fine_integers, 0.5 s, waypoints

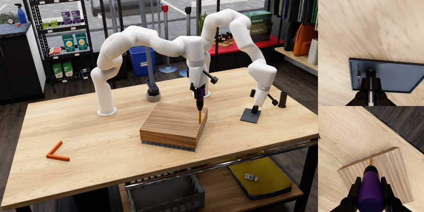R 528 125 273, 8 6 -99, 56 -83 -1, 36. L 414 530 31, -12 -17 -98, 82 -58 0, 3. Camera 1753 -376 946, -85 20 -49, 26 96 -6
52779,12485,27299,-29628,-9113,-1502,3641,41429,53043,3060,26932,13913,-2837,254

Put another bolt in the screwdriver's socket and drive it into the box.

52779,12484,29899,-29672,-9148,-1427,0,41431,53039,3054,26932,13914,-2838,0
